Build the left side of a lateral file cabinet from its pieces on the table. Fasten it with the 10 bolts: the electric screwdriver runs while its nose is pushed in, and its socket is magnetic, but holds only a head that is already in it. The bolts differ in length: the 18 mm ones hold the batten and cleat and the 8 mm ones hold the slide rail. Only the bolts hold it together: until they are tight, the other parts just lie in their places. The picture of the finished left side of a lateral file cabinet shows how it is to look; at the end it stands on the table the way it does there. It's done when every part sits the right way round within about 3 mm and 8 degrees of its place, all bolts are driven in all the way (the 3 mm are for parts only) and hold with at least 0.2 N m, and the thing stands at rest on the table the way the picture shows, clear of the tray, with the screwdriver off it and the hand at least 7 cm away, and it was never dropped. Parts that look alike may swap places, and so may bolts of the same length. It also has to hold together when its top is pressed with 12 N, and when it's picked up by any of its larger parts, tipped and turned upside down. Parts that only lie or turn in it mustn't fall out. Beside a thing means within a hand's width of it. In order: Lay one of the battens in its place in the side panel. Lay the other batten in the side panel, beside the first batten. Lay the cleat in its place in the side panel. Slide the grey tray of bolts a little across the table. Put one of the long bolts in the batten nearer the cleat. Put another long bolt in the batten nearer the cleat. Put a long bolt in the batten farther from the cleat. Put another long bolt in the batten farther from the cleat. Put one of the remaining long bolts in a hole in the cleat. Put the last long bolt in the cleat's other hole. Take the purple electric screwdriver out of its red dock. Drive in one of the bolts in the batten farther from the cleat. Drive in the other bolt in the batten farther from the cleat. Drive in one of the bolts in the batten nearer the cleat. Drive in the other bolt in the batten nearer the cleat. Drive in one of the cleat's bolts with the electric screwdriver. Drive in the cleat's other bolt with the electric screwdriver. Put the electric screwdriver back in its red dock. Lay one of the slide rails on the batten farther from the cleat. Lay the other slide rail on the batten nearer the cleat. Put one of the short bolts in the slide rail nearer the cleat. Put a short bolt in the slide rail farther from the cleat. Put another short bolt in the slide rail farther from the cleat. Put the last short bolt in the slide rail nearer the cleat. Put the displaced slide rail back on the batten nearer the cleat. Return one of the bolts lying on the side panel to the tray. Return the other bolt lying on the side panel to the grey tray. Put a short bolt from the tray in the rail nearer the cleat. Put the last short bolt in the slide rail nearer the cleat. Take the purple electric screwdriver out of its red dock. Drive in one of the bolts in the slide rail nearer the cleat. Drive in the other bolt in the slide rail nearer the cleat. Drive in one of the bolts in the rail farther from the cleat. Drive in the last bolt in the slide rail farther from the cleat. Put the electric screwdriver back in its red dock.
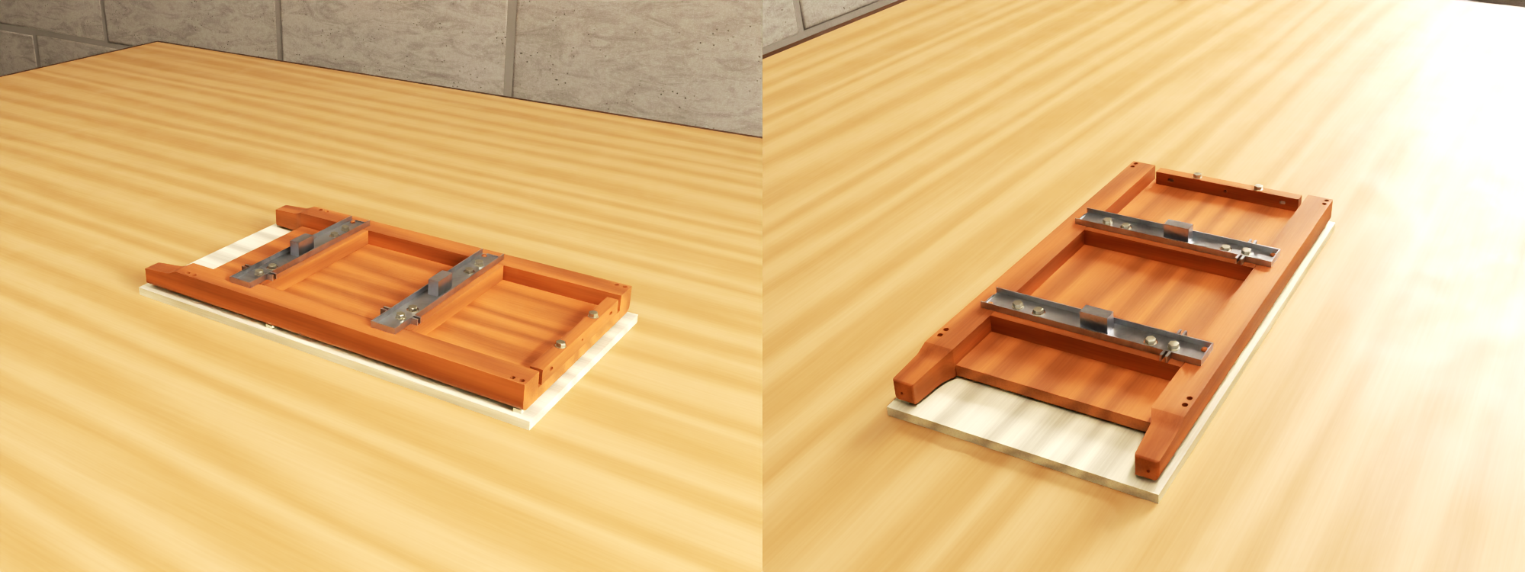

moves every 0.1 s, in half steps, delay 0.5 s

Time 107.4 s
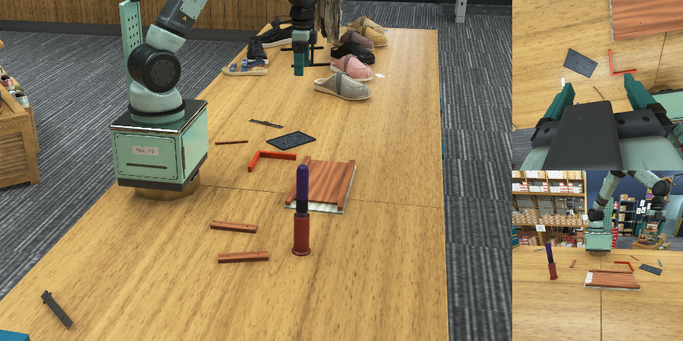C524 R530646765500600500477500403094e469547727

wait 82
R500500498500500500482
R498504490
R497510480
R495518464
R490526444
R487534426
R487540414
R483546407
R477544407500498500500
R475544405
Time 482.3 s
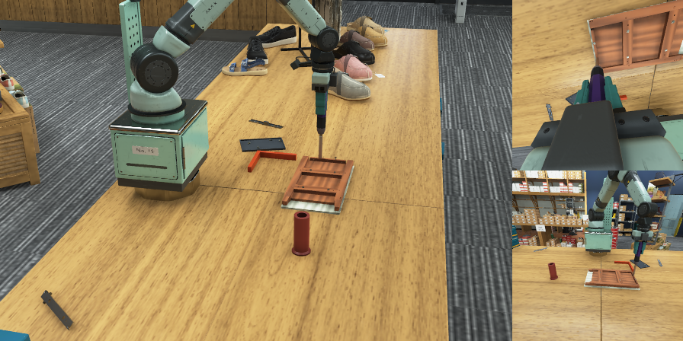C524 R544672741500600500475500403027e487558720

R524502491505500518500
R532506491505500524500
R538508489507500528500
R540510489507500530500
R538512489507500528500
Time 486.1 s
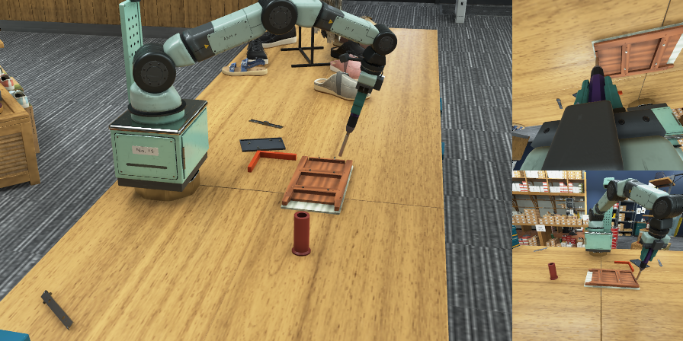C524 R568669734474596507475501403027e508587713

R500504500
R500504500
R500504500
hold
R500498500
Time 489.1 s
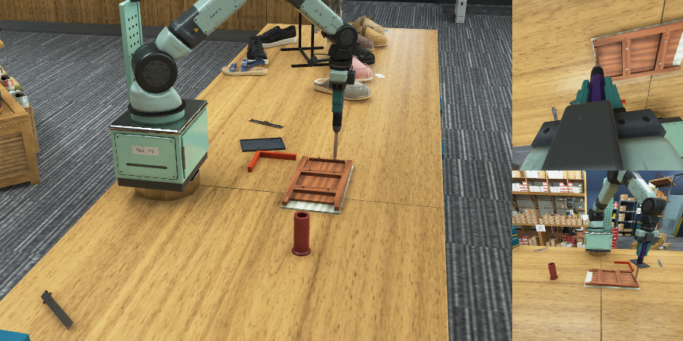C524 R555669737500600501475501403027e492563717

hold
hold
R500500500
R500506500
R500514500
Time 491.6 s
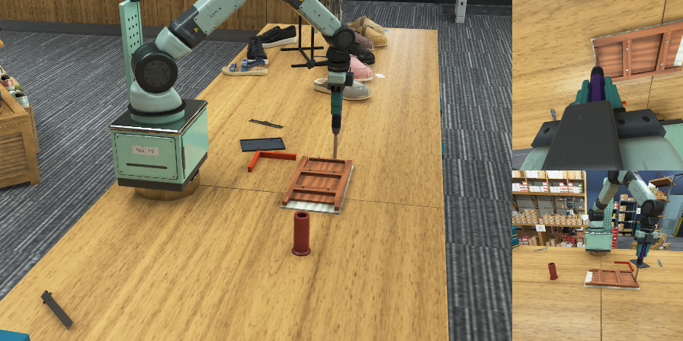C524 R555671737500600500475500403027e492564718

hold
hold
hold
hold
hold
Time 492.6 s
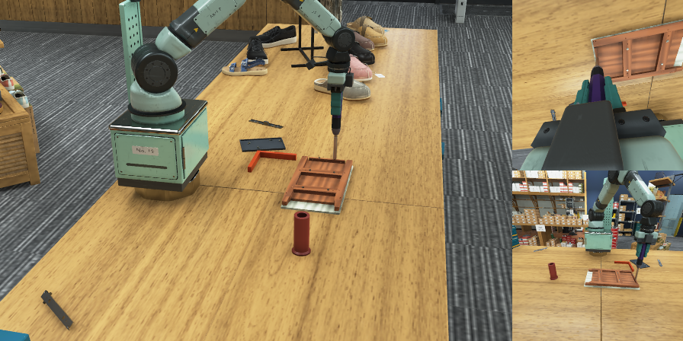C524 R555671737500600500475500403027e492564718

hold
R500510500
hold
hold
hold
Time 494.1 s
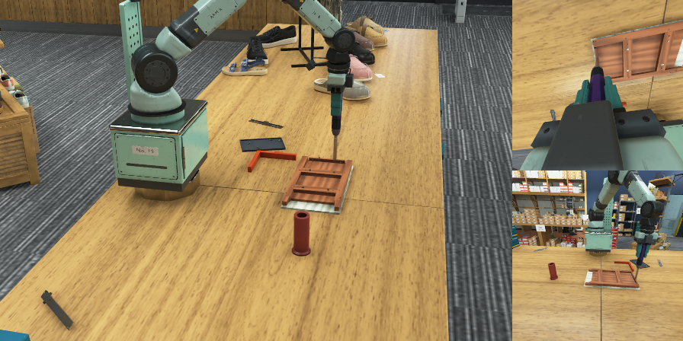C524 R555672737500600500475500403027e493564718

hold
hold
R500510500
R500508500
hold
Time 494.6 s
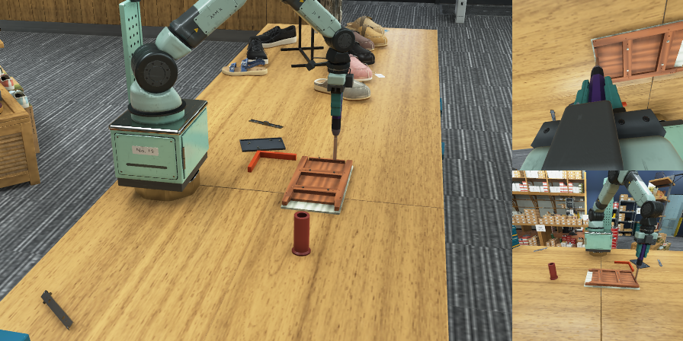C524 R555672737500600500475500403027e493564718

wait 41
R498508500
R492502500500500494500
R484498503498500488500
R474500505495500482500
R466504509493500476500
R460508509491500472500
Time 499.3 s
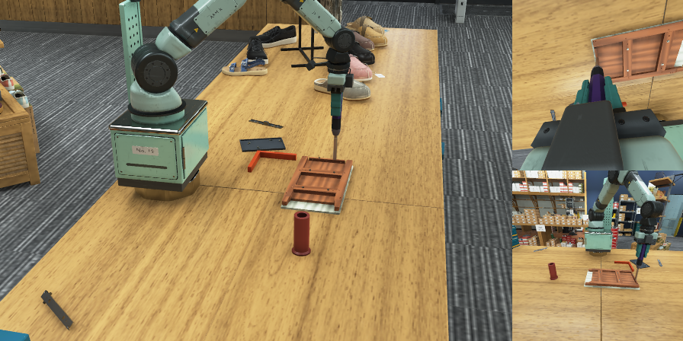C524 R555672737500600500475500403027e492564718

R458510511491500472500
R460512509493500472500
R466510507493500478500
R476508507496500486500
R486506504498500494500
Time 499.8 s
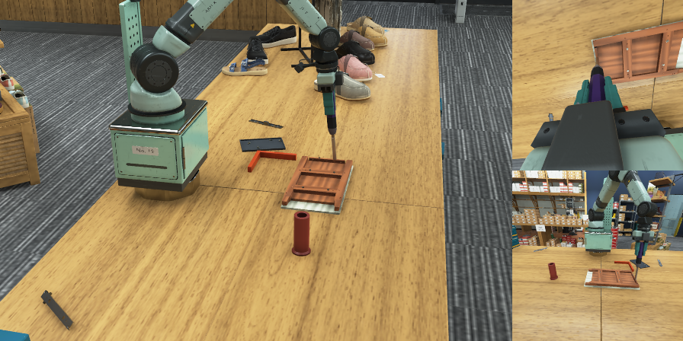C524 R548671739516599496475500403027e482556725

R492500500
R496496500
R500486498
R504476492500502504500
R503470476502506506500
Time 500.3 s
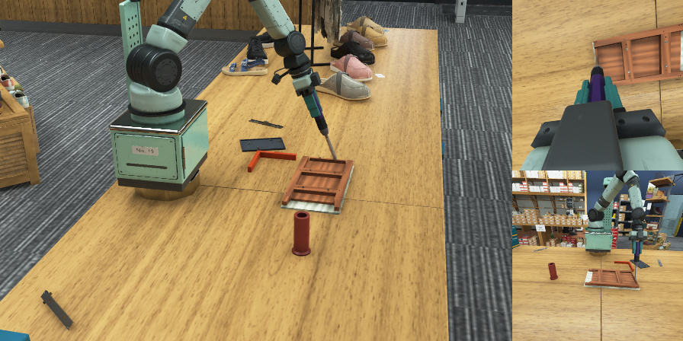C524 R540674741538592491475500403027e470554740

R498468454504512508500
R494470432502518508500
R489472416502520508500
R487474408502522508500
R485476404504524506500
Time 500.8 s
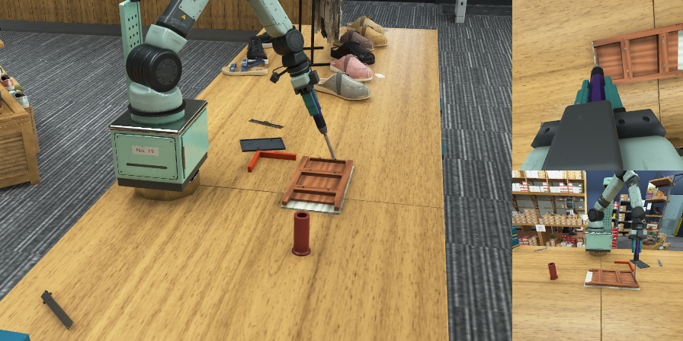C524 R540670740536593490474500403027e470551735

R483476405504524506500
R485474402504522508500
R487474400504524508500
R487476400504524506500
R485478400504522506500
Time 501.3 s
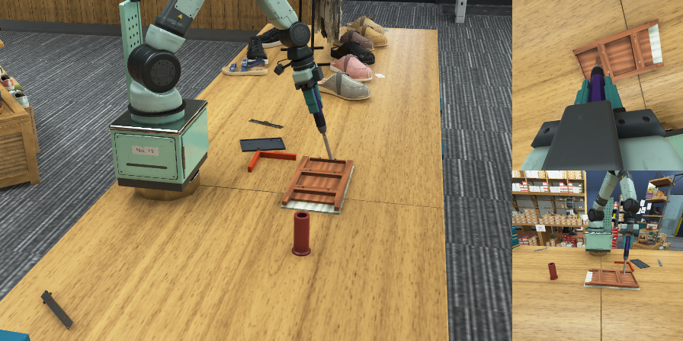C524 R538663719527596488457500410027e469545719

R484476398504522506500
R487476400504524506500
R487478400504524506500
R484478396506524506500
R482480397506522506500
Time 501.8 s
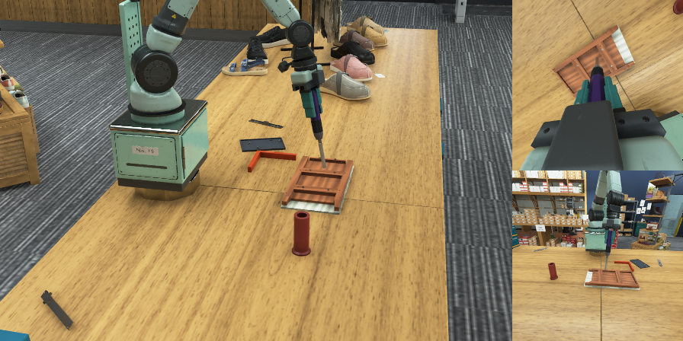C524 R534657692518598487438501421027e467541705

R483480403504522504500
R483480403504522504500
R483478401506522504500
R480478397506522504500
R480480399506520504500
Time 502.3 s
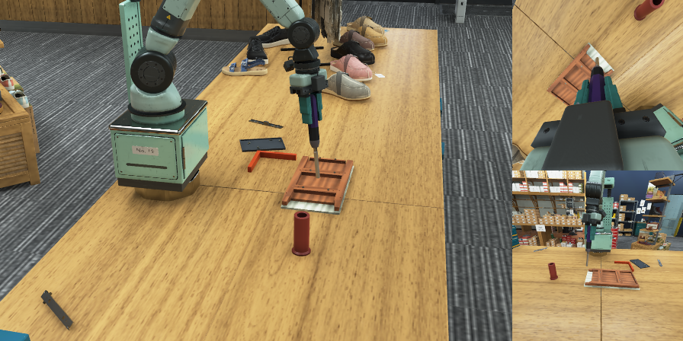C524 R530651664509599490422501437027e467541693

R481480401506520504500
R479482401506522502500
R481498411506520502500
R486538438504514502500
R493578466
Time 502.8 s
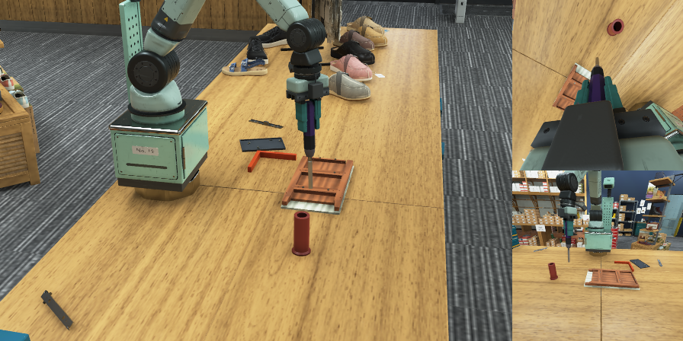C524 R525645636503600495411500454027e470544681

R498594488500502500500
R498594498
R498580500
R500566500
R500540500
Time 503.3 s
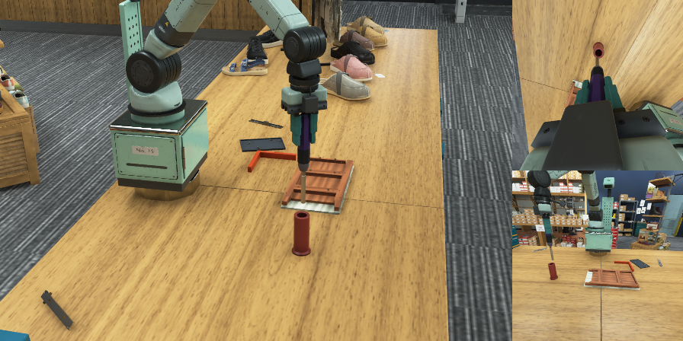C524 R520649614500600500405500470027e476552668

R500520500
R500508498
hold
R502498500
hold
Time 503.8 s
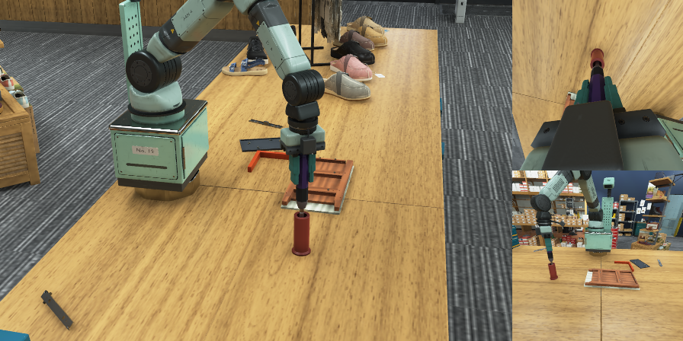C524 R520671613500600500405500470027e482561663

hold
hold
hold
hold
hold
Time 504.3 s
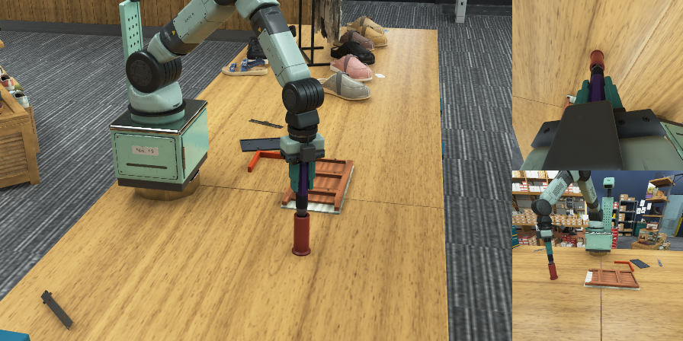C524 R520673613500600500405500470027e483562662

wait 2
R500502498
R500504498
R500504498
R500504500
R500504500
R500504500
R500504500
R500506500
R500506500
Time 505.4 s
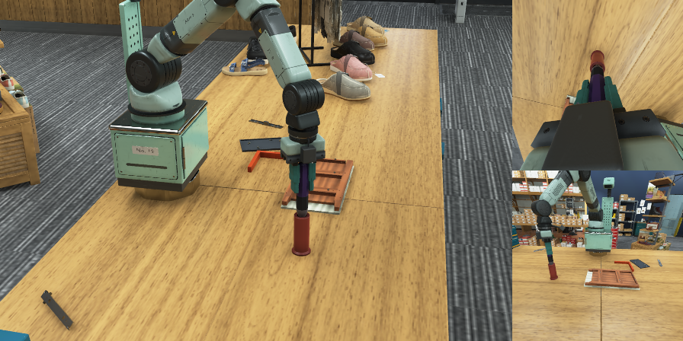C524 R520674612500600500405500470027e483562662

R500504500
R500498500
hold
hold
hold
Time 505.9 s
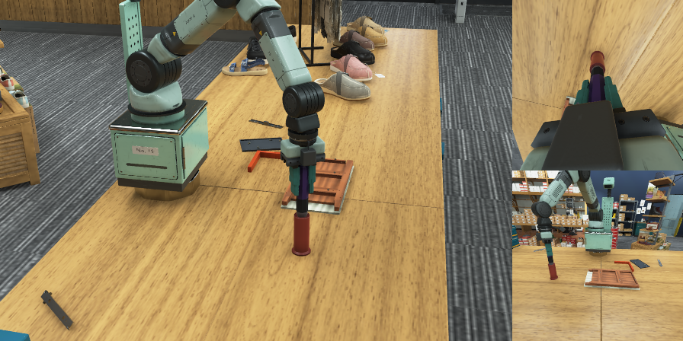C524 R520676612500600500405500470027e483563661

hold
hold
R500500500500500500533
hold
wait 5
R500492500
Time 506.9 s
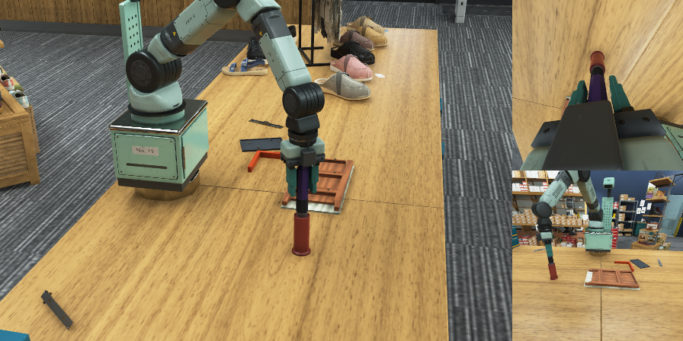C524 R520676612500600500405500470057e483563661

R500484500
R500468500
R498452500
R500434500
R500426500
R500430500
R500440500
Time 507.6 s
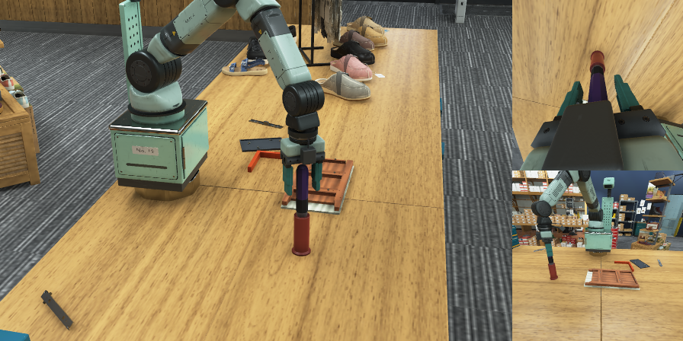C524 R520673612500600500405500470060e482561662

R500460500
R500478500
R500490500
R500494498
hold
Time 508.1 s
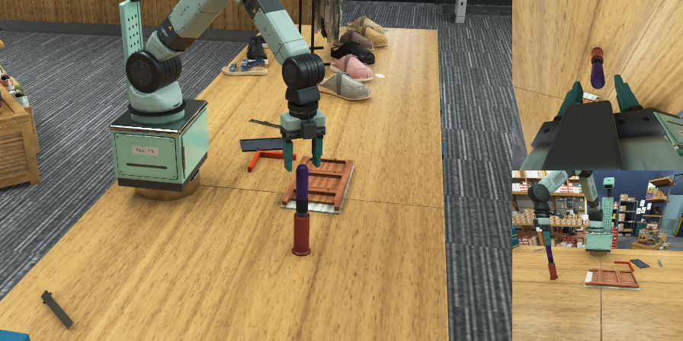C524 R520655613501600500405501470060e476553667

R500500500
hold
hold
hold
hold
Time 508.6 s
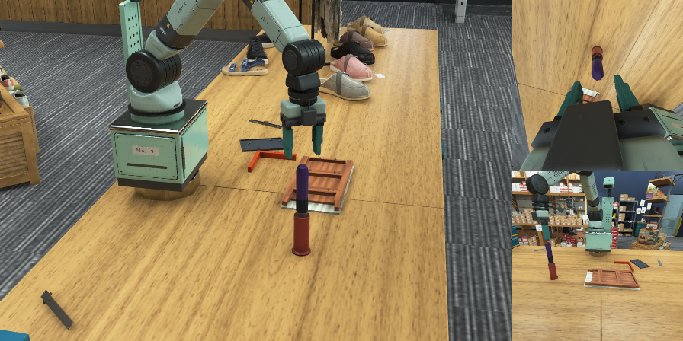C524 R520651612500600500405500470060e475552668

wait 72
R500500500500500500516
R492502496
R482502493
R466504487500498500500
R449506482500494500500
R427506475500494500500
R413508469500494500500
R407510465500494500500
R407512465500492500500
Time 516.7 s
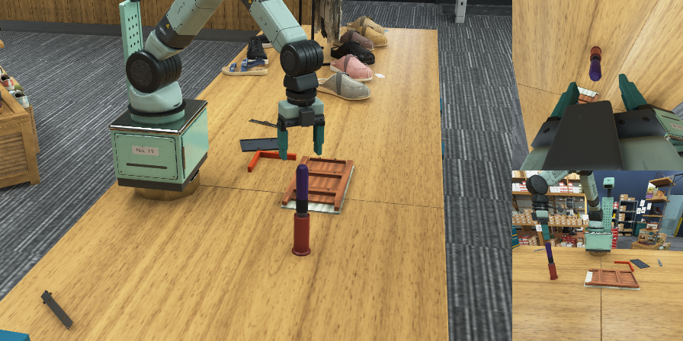C524 R518651611501600500405501470076e474552667

R405516463500492502500
R407516465500494502500
R405518463500494500500
R407520465500492500500
R411524465500492500500
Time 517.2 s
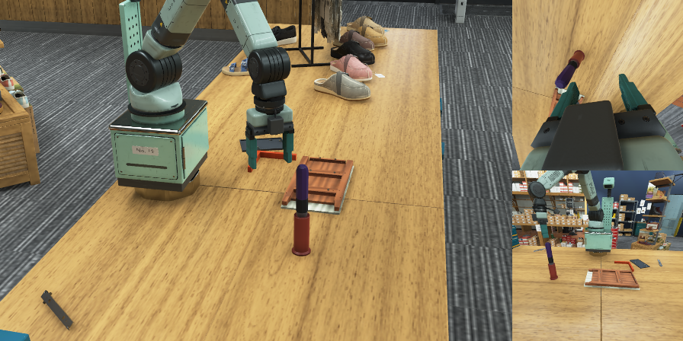C524 R496653603501600500407501464076e464548662

R409526465500494500500
R407528465498494500500
R409530465498492502500
R409532467500492502500
R411532469500494500500
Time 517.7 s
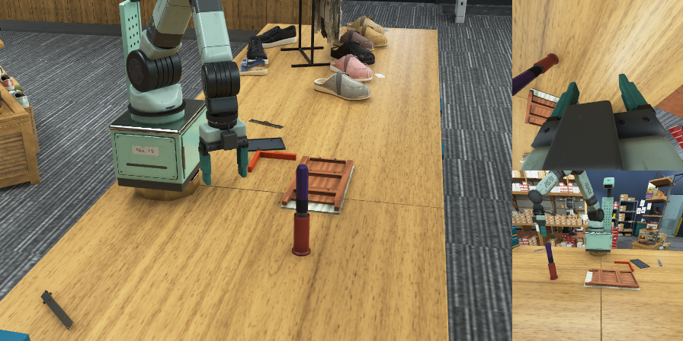C524 R470659593501600500410501457076e454548653

R411534467500494500500
R411538467500494500500
R413540467500494500500
R411542467500494502500
R413544467498492502500
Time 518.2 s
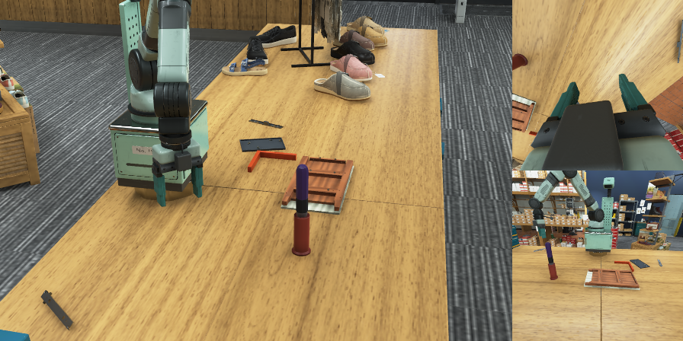C524 R445667583500600500413500451076e444553642

R415544469498492500500
R413546469500494500500
R415548469500494500500
R415550469498494500500
R417550469498494500500
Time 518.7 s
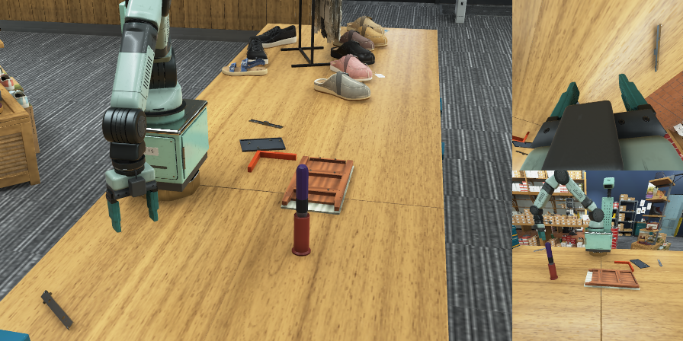C524 R421678574500600500416500446076e431562629

R419550469500494500500
R421550471500494500500
R433542476498496500500
R445534482498496502500
R461522485
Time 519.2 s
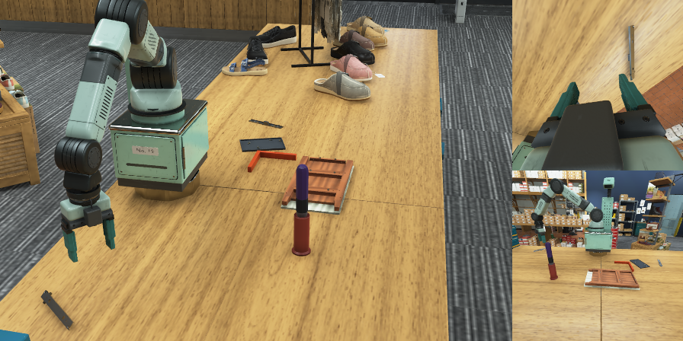C524 R398691565500600500419500441076e416576619

R478512491500498500500
R490506496
hold
hold
hold
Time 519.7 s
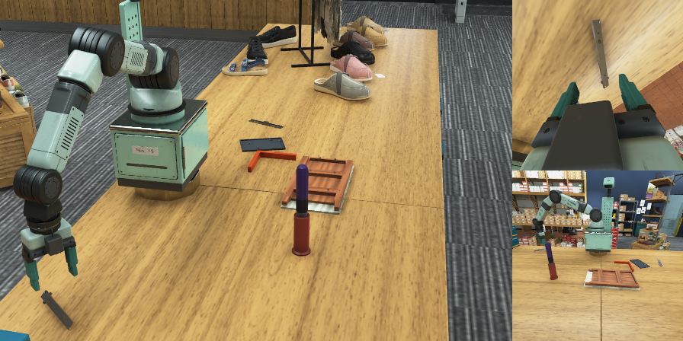C524 R380702558500600500422500437076e405590615

hold
hold
hold
hold
hold
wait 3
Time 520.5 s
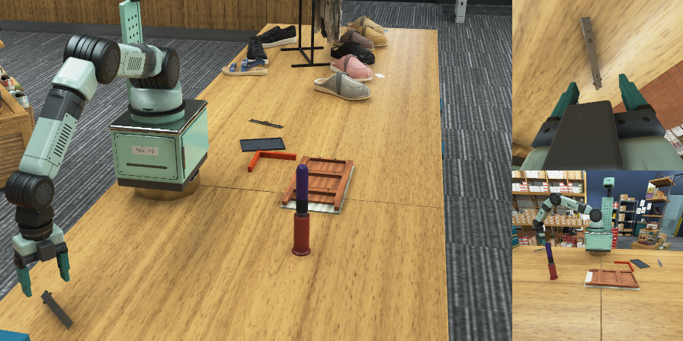C524 R378703558500600500423500437076e403592614

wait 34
R500500498498500502460
R506504496494500506460
R514506492488500514460
R522512485483500523460
R527514481477502529470
R531514479475502533500
R531512479473502533500
R529514481473502533500
R527512483477502531500
R524508487483500525500
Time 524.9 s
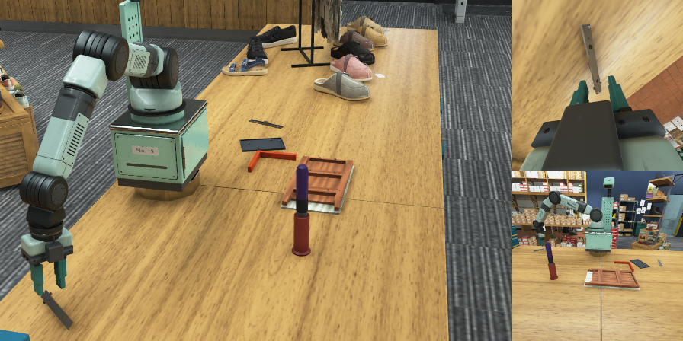C524 R381705555487599489424483438025e415589613

R514502492489500516500
R508502496492500508500
R504500498496500504500
hold
hold
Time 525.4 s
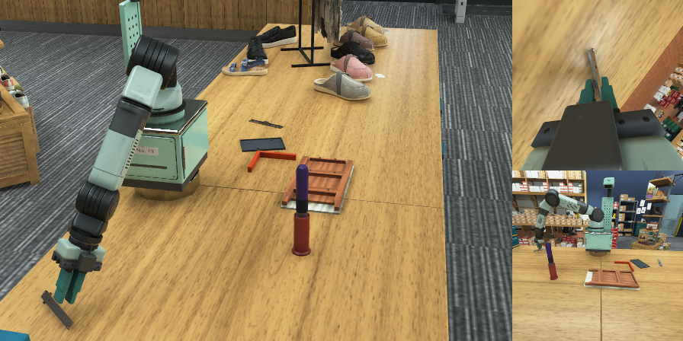C524 R389709550460586468432449447016e445597613

hold
hold
hold
hold
hold
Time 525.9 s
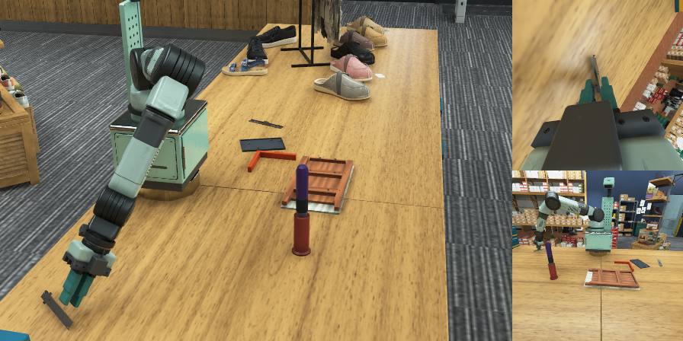C524 R391709549455582464436442450016e450600614

hold
R500502498
R498508496
R494514496
R490518494
R488520492
R492516494
R494508496500498500500
R498504496
hold
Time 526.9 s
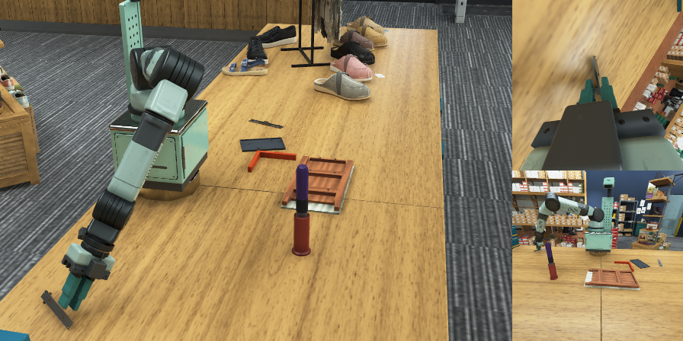C524 R389712548455582464436442450016e449603613

hold
hold
hold
hold
R500500500500500500497
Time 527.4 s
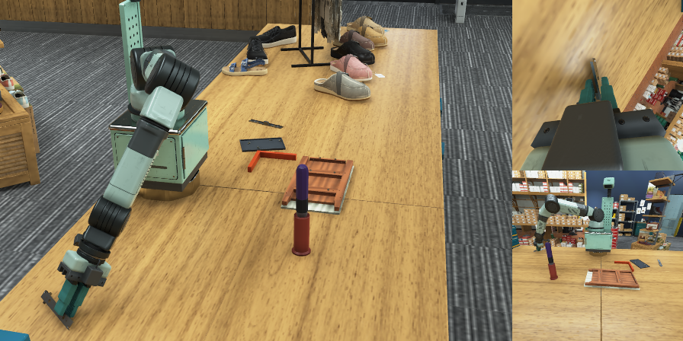C524 R388714547455582464436442449016e447605612

hold
hold
R500500500500500500497
hold
R500500500500500500497
hold
R500500500500500500497
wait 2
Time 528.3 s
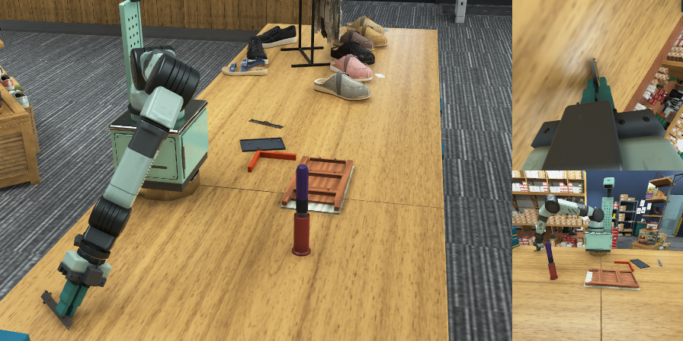C524 R388714547455582464436442449010e447605612

hold
hold
R502504502502500500507
hold
hold
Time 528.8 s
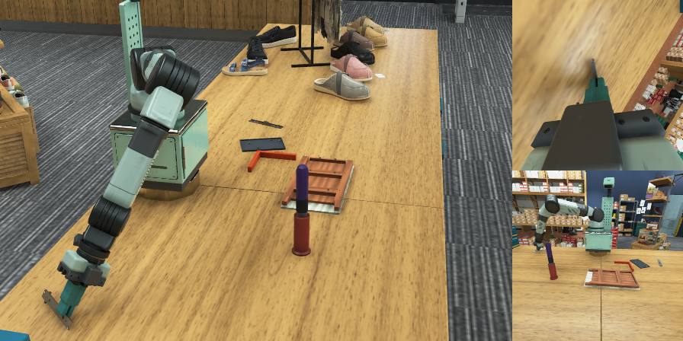C524 R388714547455581463436442449003e447605612

hold
hold
hold
hold
hold
hold
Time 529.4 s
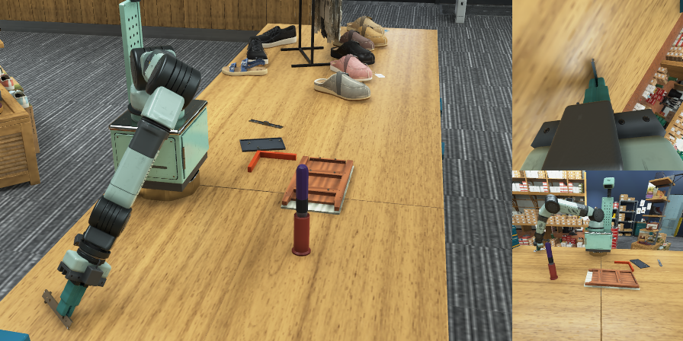C524 R388714547455581463436442449004e448605612

hold
R500500502
R500492502
R504482504504502494500
R516476509511506484500
R527480517523510469500
R537486521531512457500e410452499
R543492527536514447500
R549498528536514443500
R547498528534514441500
R547500528534514439500
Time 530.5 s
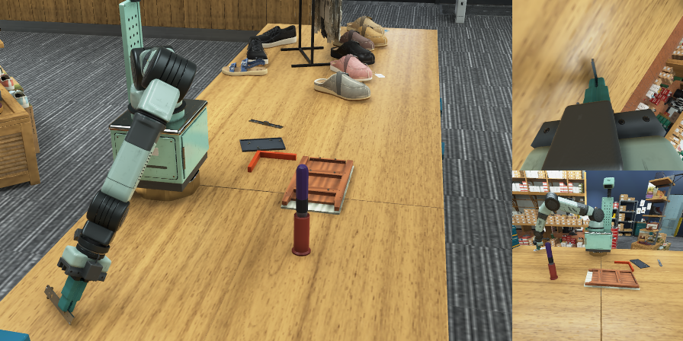C524 R390710549461587470430451448004e440596612

R549500528534516437500
R549500528530516439500
R547502528528514439500
R547504528526514437500
R543506527522514439500
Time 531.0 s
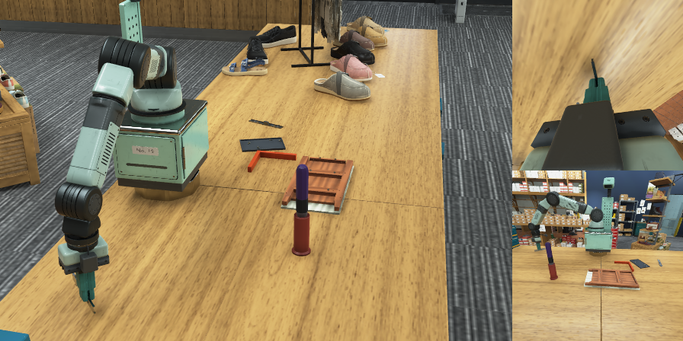C524 R402709556507600504413508451004e414596611

R537510523518512447500
R527514517513510464500
R514516510507506482500
R506514504
R502510500500500498500
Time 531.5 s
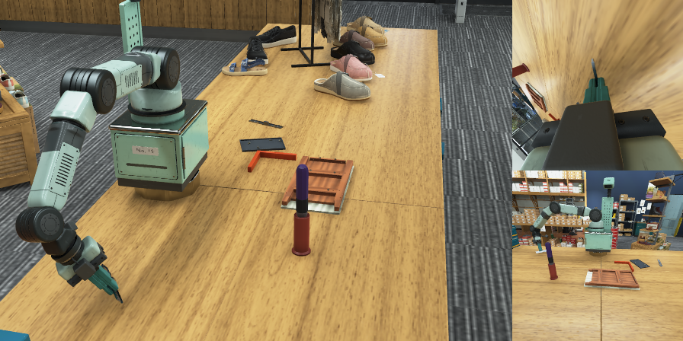C524 R415709564561576524430565472004e395616612

hold
hold
R500502500
hold
hold
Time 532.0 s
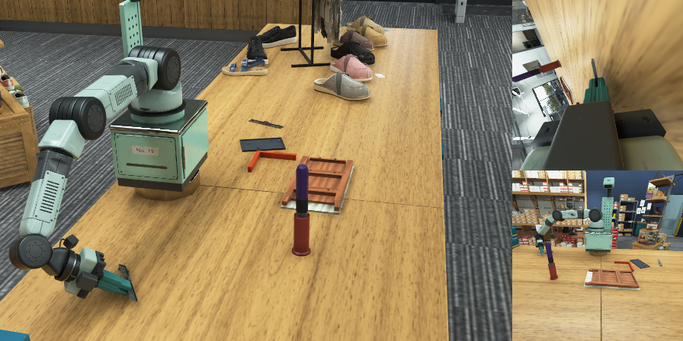C524 R420712567578558525445582482004e391627613

hold
hold
R500502500
R500504500
R500504500
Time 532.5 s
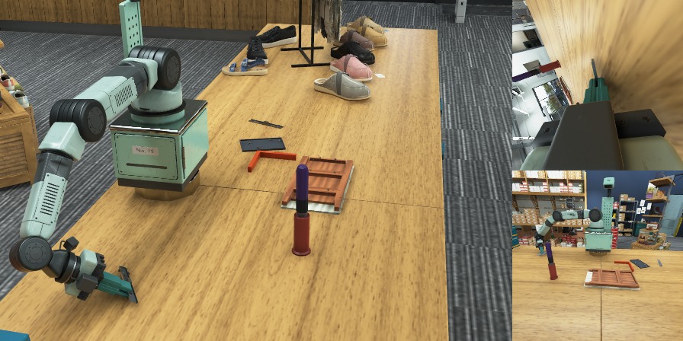C524 R420713567578558525445582482004e391628613

R500504500
R500504500
hold
hold
hold
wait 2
